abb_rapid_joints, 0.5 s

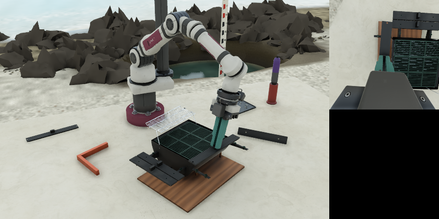R joints -20 47 67 -40 78 70, 507 109 154, 12 -26 -96, -90 -43 1, 7. Camera 1349 -300 773, -85 24 -47, 29 96 -3
MoveAbsJ [-19.7,47.1,66.6,-40.0,78.0,69.5], vmax, fine, tool0;
g_MoveTo 6.7;

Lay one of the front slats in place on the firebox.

MoveAbsJ [-22.8,53.7,62.1,-38.9,75.2,71.5], vmax, fine, tool0;
g_MoveTo 0.0;
